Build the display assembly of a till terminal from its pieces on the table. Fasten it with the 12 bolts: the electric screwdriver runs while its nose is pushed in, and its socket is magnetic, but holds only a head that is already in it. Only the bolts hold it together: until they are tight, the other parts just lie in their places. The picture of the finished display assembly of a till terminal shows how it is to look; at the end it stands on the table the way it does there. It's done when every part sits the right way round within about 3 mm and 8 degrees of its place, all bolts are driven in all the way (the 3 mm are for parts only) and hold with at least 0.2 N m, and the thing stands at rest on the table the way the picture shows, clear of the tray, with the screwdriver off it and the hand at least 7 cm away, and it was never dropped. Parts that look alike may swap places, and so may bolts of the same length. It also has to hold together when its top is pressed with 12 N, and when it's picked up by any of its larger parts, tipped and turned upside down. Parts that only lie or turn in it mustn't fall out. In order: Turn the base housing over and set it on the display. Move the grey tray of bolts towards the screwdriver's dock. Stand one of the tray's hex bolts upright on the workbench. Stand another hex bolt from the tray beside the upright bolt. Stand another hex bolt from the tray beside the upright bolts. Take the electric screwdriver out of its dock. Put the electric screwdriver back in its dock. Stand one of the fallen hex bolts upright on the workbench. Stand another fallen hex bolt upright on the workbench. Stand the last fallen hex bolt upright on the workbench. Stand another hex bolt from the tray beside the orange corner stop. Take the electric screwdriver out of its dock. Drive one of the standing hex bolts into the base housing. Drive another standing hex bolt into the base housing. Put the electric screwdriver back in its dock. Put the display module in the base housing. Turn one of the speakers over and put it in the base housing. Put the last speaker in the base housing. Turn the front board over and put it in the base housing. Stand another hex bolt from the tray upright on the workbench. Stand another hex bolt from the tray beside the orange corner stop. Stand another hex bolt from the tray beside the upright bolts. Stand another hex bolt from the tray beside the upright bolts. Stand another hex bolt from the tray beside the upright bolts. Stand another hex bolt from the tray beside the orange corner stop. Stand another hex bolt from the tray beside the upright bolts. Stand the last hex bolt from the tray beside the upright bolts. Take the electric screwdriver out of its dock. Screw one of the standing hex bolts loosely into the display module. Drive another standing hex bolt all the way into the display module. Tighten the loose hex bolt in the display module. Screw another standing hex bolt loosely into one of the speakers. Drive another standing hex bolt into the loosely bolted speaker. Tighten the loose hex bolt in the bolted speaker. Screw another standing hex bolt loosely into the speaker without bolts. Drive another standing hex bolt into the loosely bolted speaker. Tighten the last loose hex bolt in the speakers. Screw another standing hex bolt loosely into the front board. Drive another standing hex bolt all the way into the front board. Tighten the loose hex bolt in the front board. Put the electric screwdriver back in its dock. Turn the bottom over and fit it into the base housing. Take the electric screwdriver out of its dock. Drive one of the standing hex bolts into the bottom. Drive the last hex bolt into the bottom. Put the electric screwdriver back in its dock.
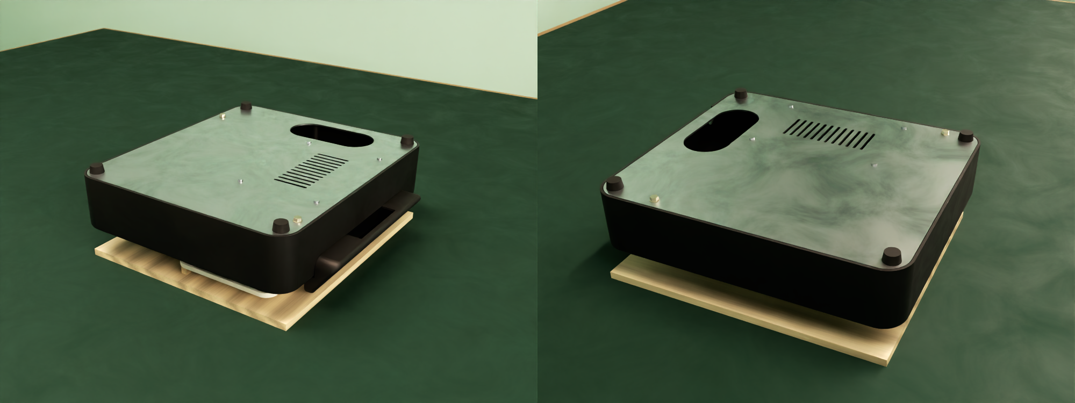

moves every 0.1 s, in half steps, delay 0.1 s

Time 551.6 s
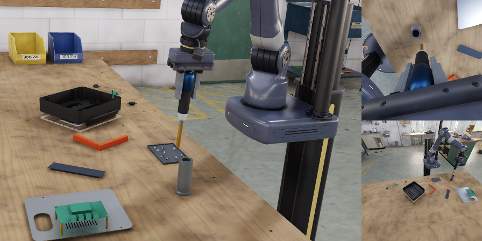C520 R509600577491599510410496457034e557507635

R418476586547486539500
R414460582549486541500
R412442572549486541500
R416428562549486543500
R423420552547486545500
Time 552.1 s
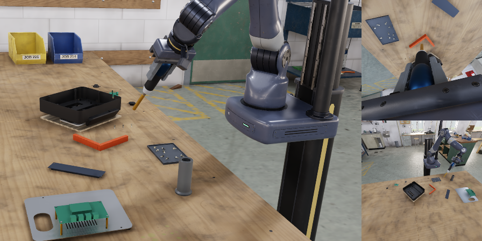C520 R487592597455577545420488442034e555508634

R431410540547486545500
R439404531547488545500
R447398521547488547500
R456394509545486549500
R466390497543486549500
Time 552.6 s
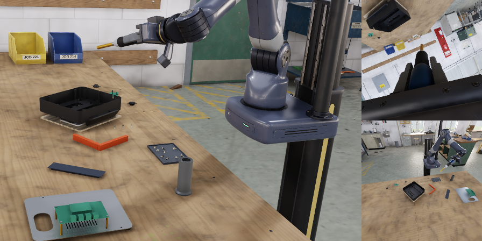C520 R468568607426527562433486427034e553510632

R476392487541486549500
R489394476539484549500
R501396464539484549500
R513404460535484549500
R521420460529484543500
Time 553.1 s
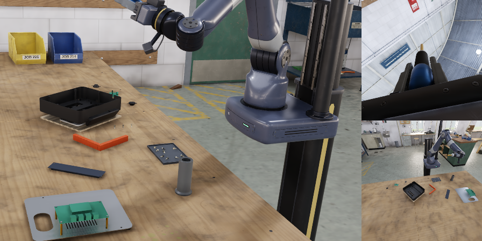C520 R463539602419468550451490414034e551511631

R523438467523488535500
R521456474517490526500
R512474486512494516500
R506488498504498506500
hold
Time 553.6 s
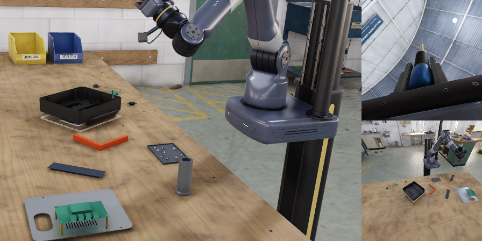C520 R468524593429437532462496407034e550512630

R500496504
hold
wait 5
R502498504500500502500
hold
hold
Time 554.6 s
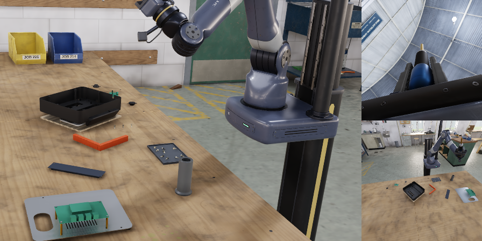C520 R468524593429437532462496407034e550512630

hold
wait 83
R496498508500502498500
R479510534504514488500
R458528567507530476500
R445546603511546460500
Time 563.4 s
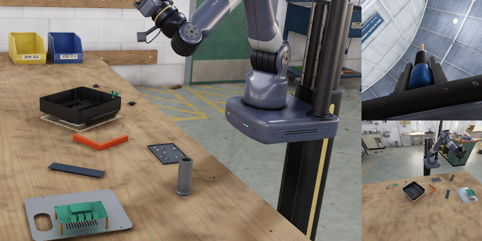C520 R466525596428439534458499409034e550512631

R443564631513558444500
R448578657512562430500
R456590673510564420500
R474596673504558416500
R494596662498550416500
